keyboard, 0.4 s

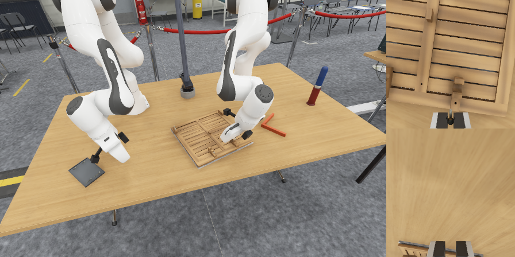R -322 609 560, 29 95 9, -58 10 81, 11. L 164 618 657, -21 94 28, 80 0 60, 6. Camera 1467, -3 65 76, 100 5 0

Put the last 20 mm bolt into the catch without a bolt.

R> a81 f8 s32 k5 q12 j10 L> d7 f16 x6
